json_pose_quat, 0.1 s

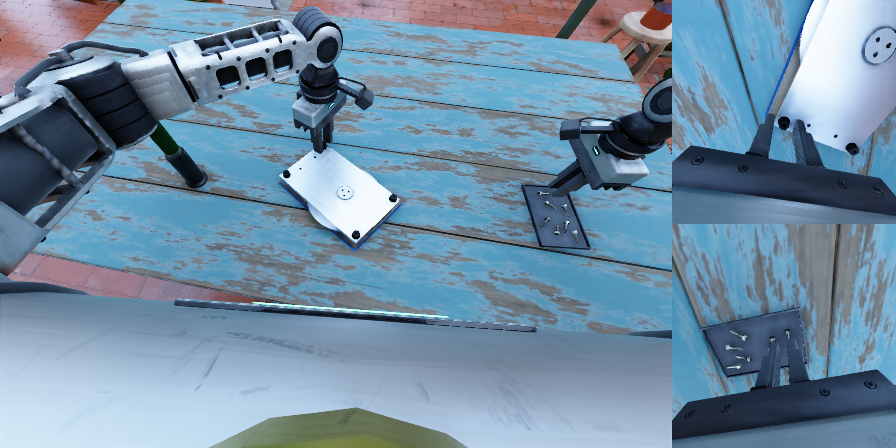R 422 -432 801, 0 0 -100, 100 2 0, 11. L 505 62 808, 0 0 -100, -87 50 0, 27. Base. Head 4 64. Camera 102 4 1226, 44 3 -90, 7 -100 0
{"right": {"position": [0.422, -0.432, 0.801], "rotation": [0.000, -0.699, -0.715, -0.001], "gripper": 0.011}, "left": {"position": [0.505, 0.062, 0.808], "rotation": [0.002, -0.501, 0.865, 0.001], "gripper": 0.027}, "base": [0.000, 0.000, 0.000], "head": [0.070, 1.118]}

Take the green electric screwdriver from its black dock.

{"left": {"position": [0.505, 0.061, 0.812], "rotation": [0.002, -0.501, 0.865, 0.000]}}
